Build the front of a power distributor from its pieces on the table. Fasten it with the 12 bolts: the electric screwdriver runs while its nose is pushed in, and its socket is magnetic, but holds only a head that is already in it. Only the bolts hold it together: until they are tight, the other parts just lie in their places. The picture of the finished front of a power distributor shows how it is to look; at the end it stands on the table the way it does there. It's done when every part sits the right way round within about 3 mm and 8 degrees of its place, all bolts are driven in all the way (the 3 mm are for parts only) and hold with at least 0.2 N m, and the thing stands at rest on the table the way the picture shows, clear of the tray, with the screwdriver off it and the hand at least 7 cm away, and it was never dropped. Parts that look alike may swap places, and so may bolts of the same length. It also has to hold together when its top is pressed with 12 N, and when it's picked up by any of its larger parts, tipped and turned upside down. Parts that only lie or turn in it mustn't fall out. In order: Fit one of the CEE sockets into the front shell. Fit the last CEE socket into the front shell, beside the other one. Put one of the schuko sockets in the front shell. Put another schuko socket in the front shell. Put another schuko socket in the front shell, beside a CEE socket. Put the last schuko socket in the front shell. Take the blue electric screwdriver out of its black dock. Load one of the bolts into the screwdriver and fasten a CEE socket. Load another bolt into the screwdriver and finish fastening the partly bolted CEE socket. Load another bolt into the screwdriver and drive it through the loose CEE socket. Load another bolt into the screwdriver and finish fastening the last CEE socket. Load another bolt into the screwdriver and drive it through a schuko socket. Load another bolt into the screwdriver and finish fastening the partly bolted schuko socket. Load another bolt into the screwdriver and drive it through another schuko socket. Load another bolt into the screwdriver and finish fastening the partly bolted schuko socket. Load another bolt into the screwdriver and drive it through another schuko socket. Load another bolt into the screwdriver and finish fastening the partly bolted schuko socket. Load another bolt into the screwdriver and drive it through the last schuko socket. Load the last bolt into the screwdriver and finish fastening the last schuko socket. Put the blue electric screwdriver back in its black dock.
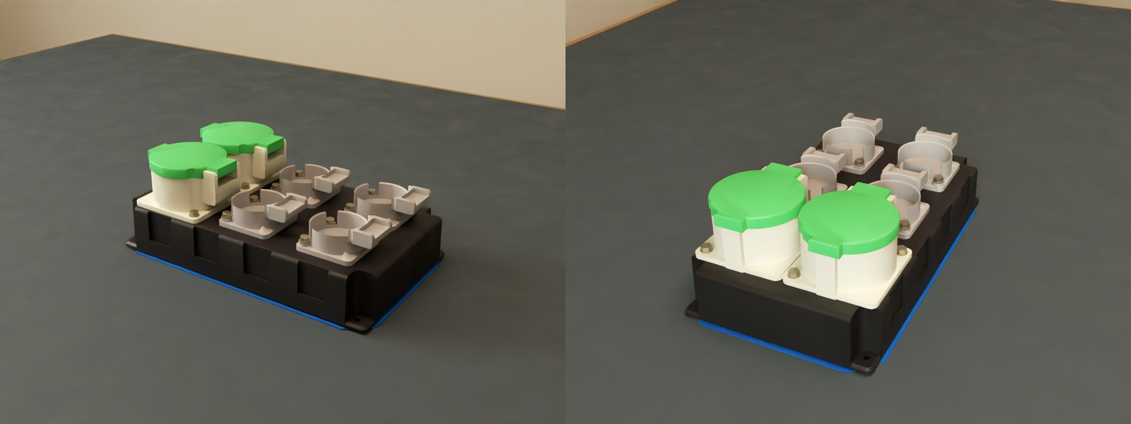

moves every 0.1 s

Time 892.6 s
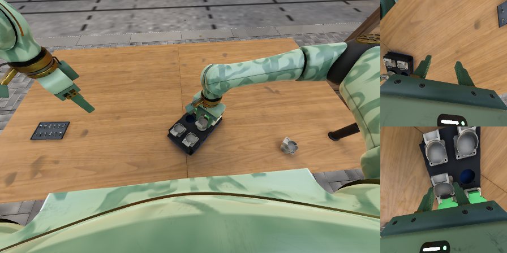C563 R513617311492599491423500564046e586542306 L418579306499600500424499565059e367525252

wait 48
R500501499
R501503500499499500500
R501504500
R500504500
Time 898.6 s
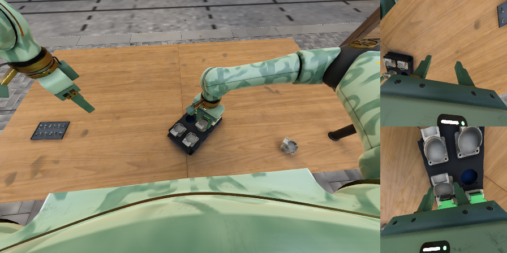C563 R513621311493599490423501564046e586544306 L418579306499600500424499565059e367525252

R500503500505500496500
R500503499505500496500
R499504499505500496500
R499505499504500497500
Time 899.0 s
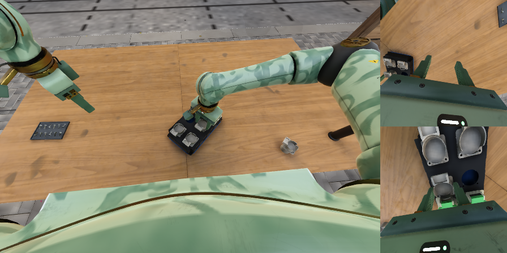C563 R513622311498600496423501564046e583544307 L418579306499600500424499565059e367525252

R499505499504500497500
R500505499
R500505499501500499500
R500505499
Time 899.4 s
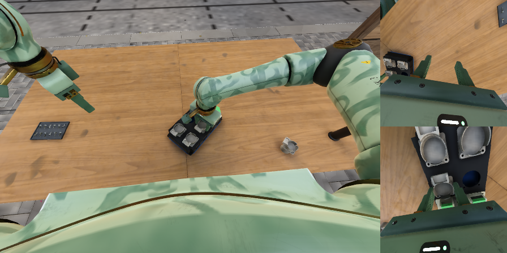C563 R512625310501600499423501564046e581545307 L418579306499600500424499565059e367525252

R500505499
R500505499
R500505500
R500504500
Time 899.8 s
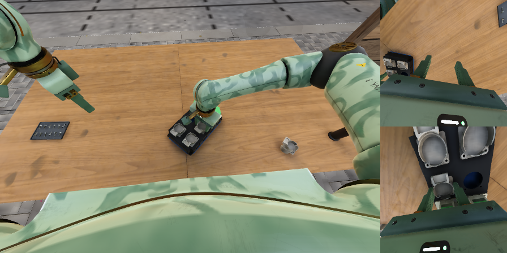C563 R512627310501600499423501564046e580546307 L418579306499600500424499565059e367525252

hold
hold
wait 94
R501501500500500500514
R501501500500500500513
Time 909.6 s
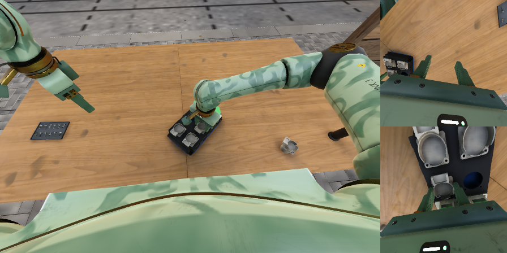C563 R512627310500600499423501564048e580547307 L418579306499600500424499565059e367525252

hold
hold
R500499499
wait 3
R500499500
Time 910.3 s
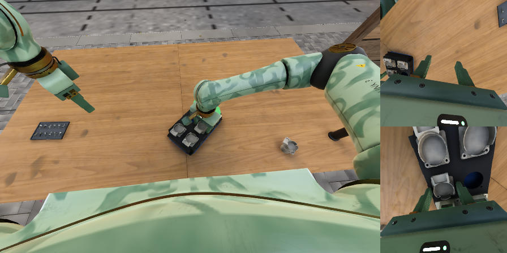C563 R513627310501600499423501564059e580547307 L418579306499600500424499565059e367525252

R500494500
R500486499500501500500
R506475497500506500500
R513467496500512500500
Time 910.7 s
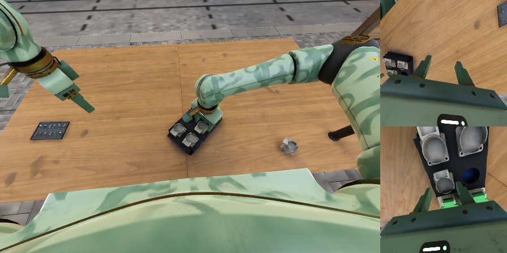C563 R514620310500600500427501568059e582543307 L418579306499600500424499565059e367525252

R525467494500520500500
R535473493499526500500
R543481490499527500500
R548488488499525499500
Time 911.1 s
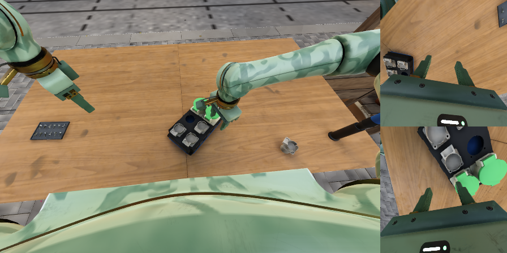C563 R527610307500600499451500587059e596533302 L418579306499600500424499565059e367525252

R550493488499522499500
R550497488499520499500
R552499488499518499500
R554501487500517499500
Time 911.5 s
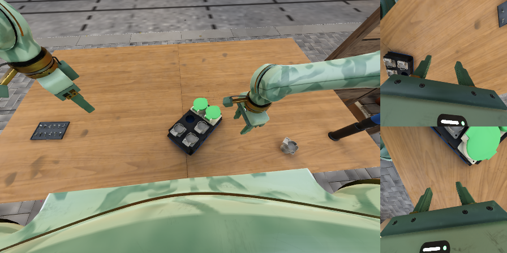C563 R548608303500600499479501598059e615531288 L418579306499600500424499565059e367525252

R555500487500516500500
R555500486499516500500
R554500485499516499500
R553501485500517499500
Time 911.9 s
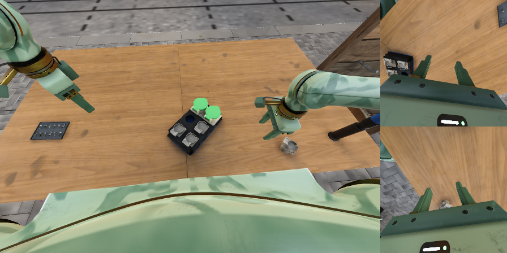C563 R570608297499600498502502600059e631533264 L418579306499600500424499565059e367525252

R552502486500518499500
R552503487499519499500
R552505488499521499500
R551507489500524499500
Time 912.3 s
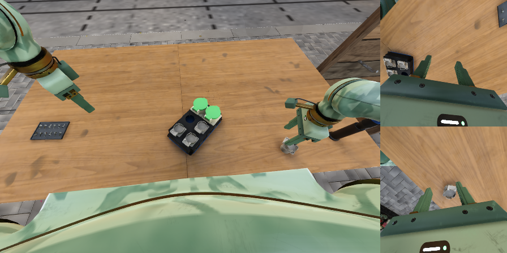C563 R594610291499600498534502594059e637535239 L418579306499600500424499565059e367525252

R546513489500526499500
R539520489500527499500e499504473
R526525492500522500500
R515526495500515500500
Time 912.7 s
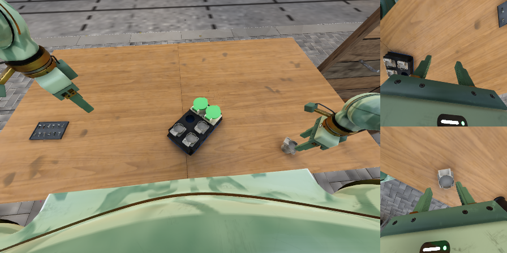C563 R608618287498600499563502577059e637535227 L418578305499600501424499565059e367524252

R507521498500507499500
R502515499500503499500
R500507500
hold
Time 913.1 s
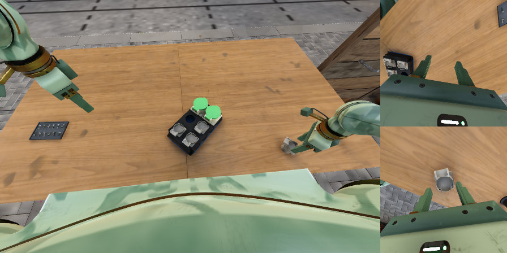C563 R609623287499600498567502574059e638535229 L418578306499600500424499565059e367524252

hold
hold
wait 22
R500502500
R500503501500499500500
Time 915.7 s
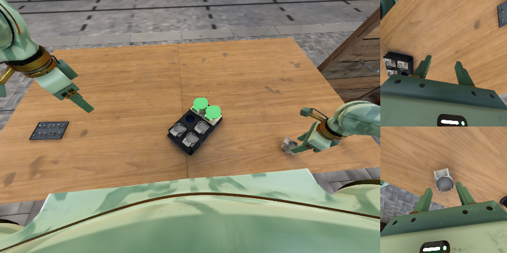C563 R609624287499600499567502574059e638535230 L418578306499600500424499565059e367524252

R500504501
R500504500
R500504499
R501504500
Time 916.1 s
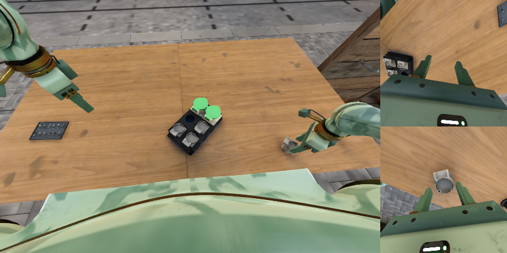C563 R610626287499600499566502575059e638535231 L418578306499600500424499565059e367524252

R501505501
R501506501
R500506500
R499505500
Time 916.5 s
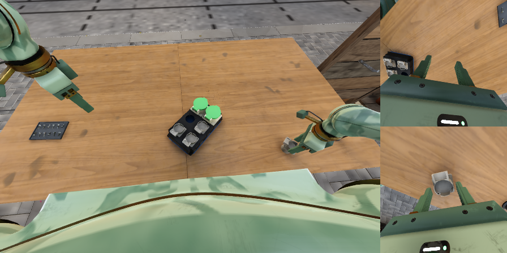C563 R610628288499600498566502575059e638535233 L418578306499600500424499565059e367524252

R499505500
R500505501
R500505500
R500504499
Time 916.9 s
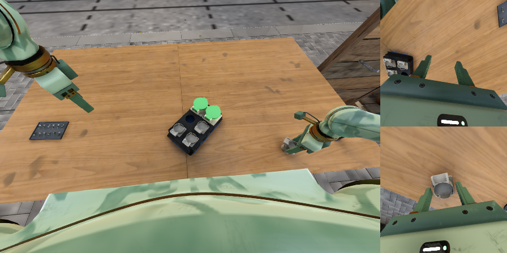C563 R610631288499600498566502575059e638535235 L418578306499600500424499565059e367524252

hold
hold
R500499500501500500460
R500500500501500500460
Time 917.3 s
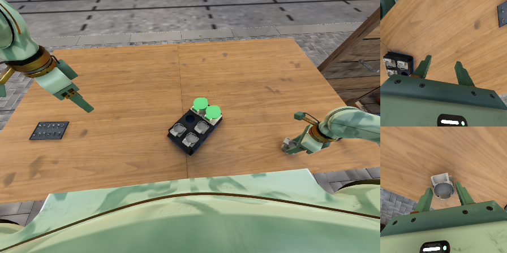C563 R610631288499600499566501575045e638535235 L418578306499600500424499565059e367524252

R500500500500500500460
R500500500499500500490
R500500500500500500490
R500500499500500500490
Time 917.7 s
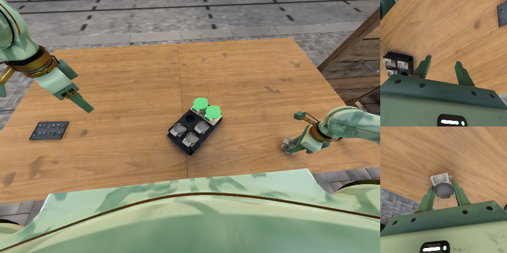C563 R610631288499600499566501575046e638535235 L418578306499600500424499565059e367524252

hold
hold
hold
hold
hold
hold
hold
hold
hold
hold
hold
hold
hold
hold
hold
hold
R500500500
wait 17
R500499500
R501494500
R500486500
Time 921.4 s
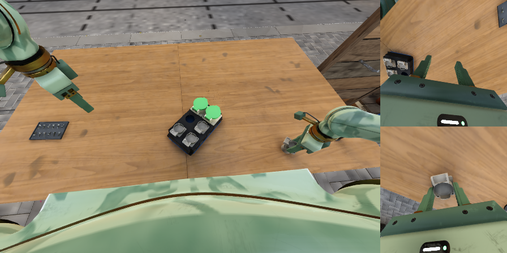C563 R610630288499600499566502575046e638535234 L418578306499600500424499565059e367524252

R498473500500499500500
R495462501500496500500
R489456502500491501500e499500487
R481454504499486501500
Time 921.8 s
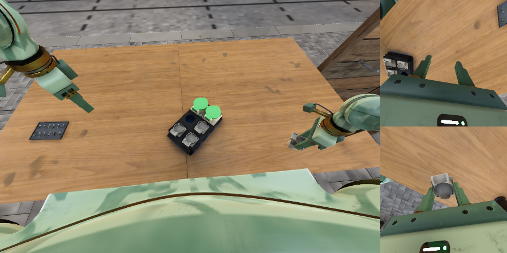C563 R607616289499600499561502579046e638534228 L418578306499600500424499565059e367524252

R474457506499481501500
R468462508499478501500
R461469512499478502500
R456477515499480502500
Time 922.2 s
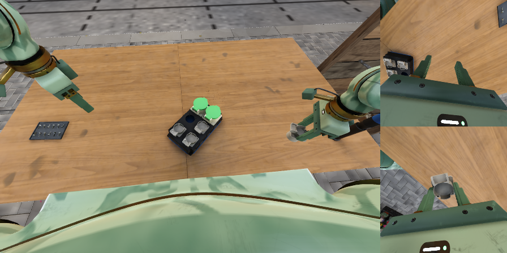C563 R595600292498600498536503593046e638533235 L418578306499600500424499565059e367524252

R453485515499482502500
R451491514499483501500
R451495514499484502500
R452497515500486502500e482495553
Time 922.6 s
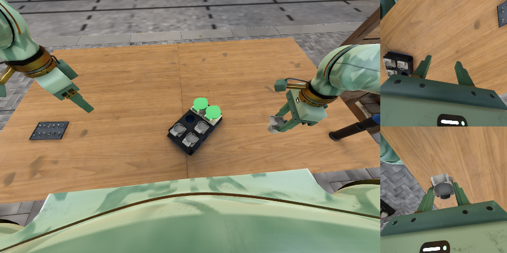C563 R574595298497600495512505599046e634532257 L418578306499600500424499565059e367524252

R452498516500487502500
R450499516500487502500
R449501515500486502500
R450500515501486502500e465497546
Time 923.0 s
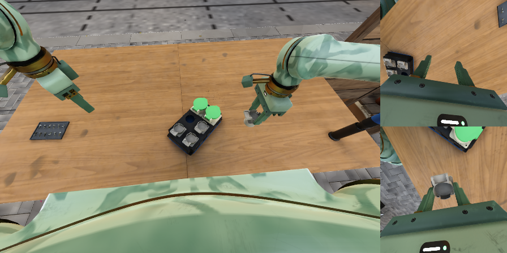C563 R554596305496600494492506599046e622532280 L418578306499600500424499565059e367525252

R451500515501487502500
R451499516500487502500
R451499516500486502500
R451500517501485502500
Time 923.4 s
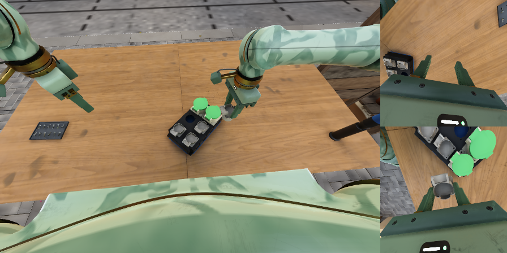C563 R533595311496600492472506596046e605531296 L418578306499600500424499565059e367524252

R451503516501484503500
R452506514500482503500
R452510514500479503500
R455513514501476504500
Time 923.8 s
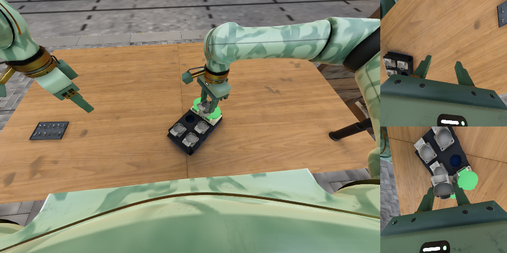C563 R515597317495599491451506587046e586535306 L418578306499600500424499565059e367524252

R463520512502476504500
R472527509502479504500
R482531506501486503500
R491530504501493501500
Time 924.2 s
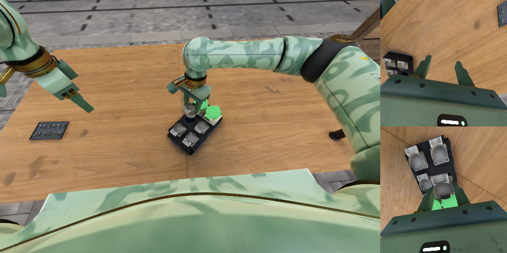C563 R499608321493599490425502566046e574545309 L418578306499600500424499565059e367524252

R498523503501497501500
R501515502
R502507501
hold
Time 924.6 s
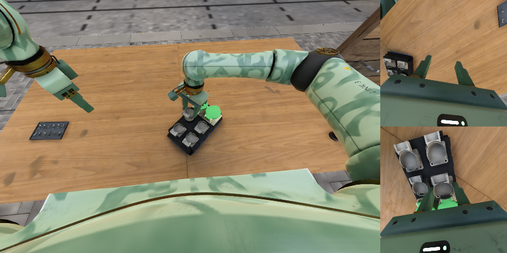C563 R499615322492599490423501564046e572550308 L418578306499600500424499565059e367524252

hold
hold
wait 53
R500500499
R500503499500500499500
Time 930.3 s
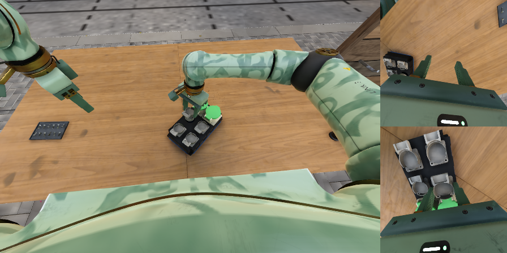C563 R499616322493599490423501564046e573550308 L418578306499600500424499565059e367524252

R501506500
R501506500
R500505500
R500504500
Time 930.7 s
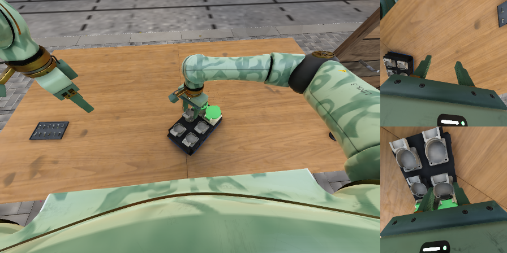C563 R499618322493599490423501564046e572551307 L418578306499600500424499565059e367524252

R500504499
R501503500
R502502501
R502501502
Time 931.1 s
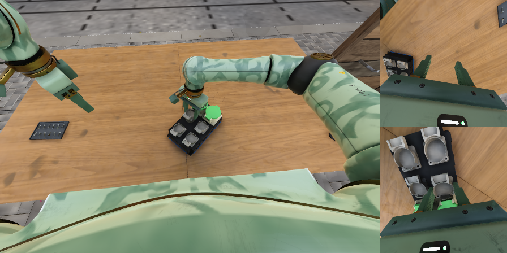C563 R500620322493599490423501564046e572552307 L418578306499600500424499565059e367524252

R502501501
R502502501501500499500
R501502501503500497500
R500503500505500496500
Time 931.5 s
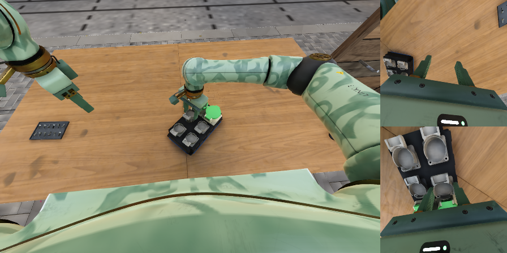C563 R500620322494599491423501564046e572552307 L418578306499600500424499565059e367525252

R500503499505500496500
R500503499505500496500
R500503500504500496500
R500504500504500497500
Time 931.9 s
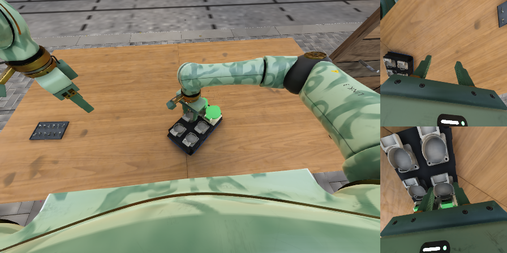C563 R499622322500600497423502564046e569552308 L418578306499600500424499565059e367524252

R500505500502500498500
R501506501
R501506501
R502505501
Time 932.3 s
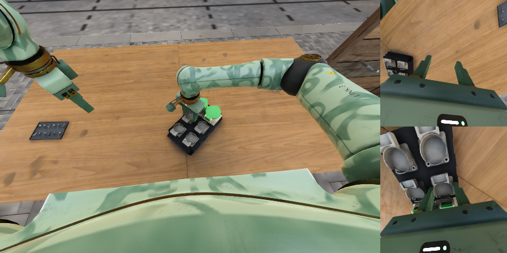C563 R499625322501600499423502564046e568553308 L418578306499600500424499565059e367524252

R502505501
R501506501
hold
hold
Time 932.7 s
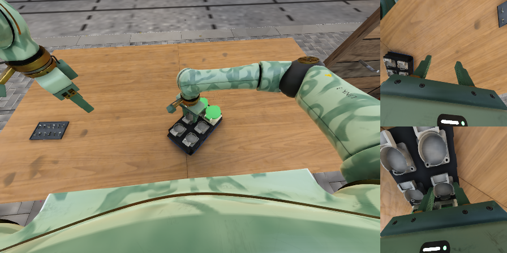C563 R499626322501600499423502564046e568554307 L418578306499600500424499565059e367525252

R501500501
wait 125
R501501501501500500515
R501501501501500500513
hold
hold
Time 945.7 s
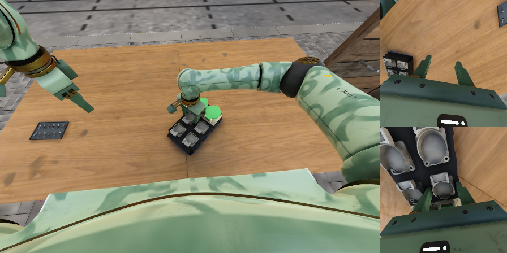C563 R499627322501600500423501564059e568555307 L418578306499600500424499565059e367524252

hold
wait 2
R500499500
R500498500
R500493500
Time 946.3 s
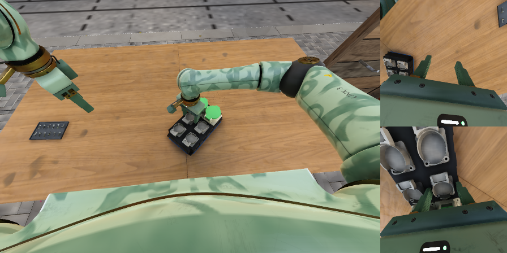C563 R499627322501600500423501564059e568554307 L418578306499600500424499565059e367524252

R500487499
R504474500500503500500
R509462500500506500500
R515455500500511500500
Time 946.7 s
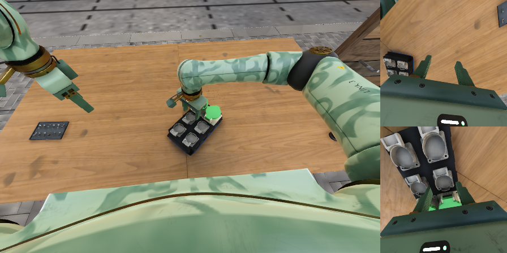C563 R500619322501600500425501566059e571548308 L418578306499600500424499565059e367524252

R520455499499516499500
R525455497499519499500
R528455495500521499500
R531457494500522500500
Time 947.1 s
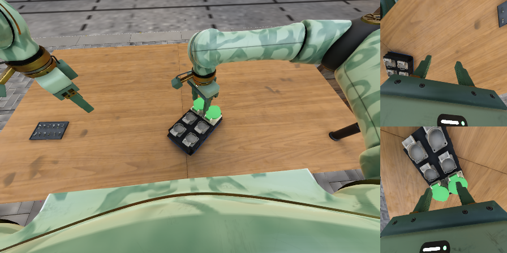C563 R509600322501600499442501581059e581533308 L418578306499600500424499565059e367525252

R535461495499522500500
R541468497499521500500
R546474498499520499500
R551481496499518499500
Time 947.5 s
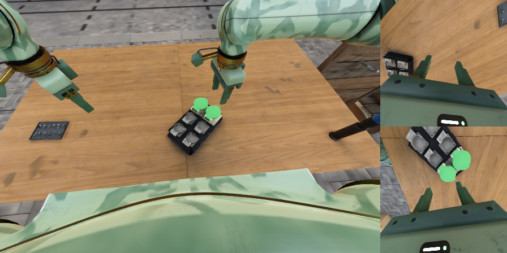C563 R527584320501600499473501596059e596522301 L418578306499600500424499565059e367525252

R553487495499517499500
R553493494499516499500
R551497493499515500500
R550500493500514500500
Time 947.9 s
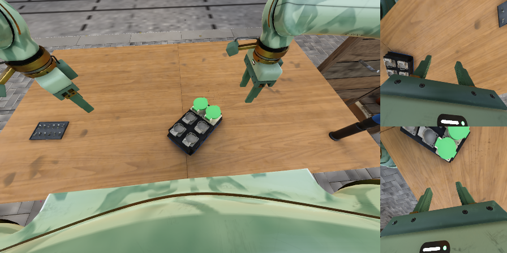C563 R548580318500600499496501600059e614521288 L418578306499600500424499565059e367525252

R551501493500514499500
R552501494500513499500
R553499495499513499500
R555499494499514499500
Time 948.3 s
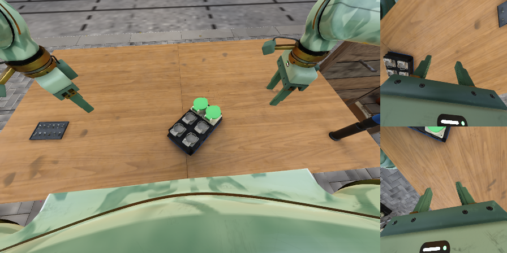C563 R570580316500600499515501599059e627524272 L418578306499600500424499565059e367525252

R556500493500514499500
R556501492500513499500
R554501492500513499500
R553501492500514499500
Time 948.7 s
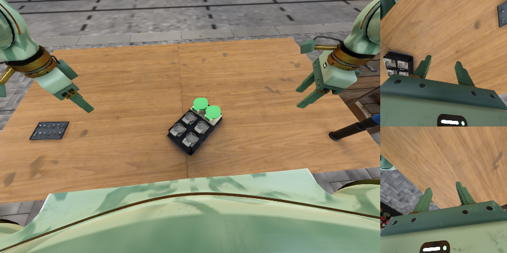C563 R590581313500600499531501595059e635529254 L418578306499600500424499565059e367525252

R554501492500514499500
R554501493500513499500
R551501494500513500500
R551501495500514500500
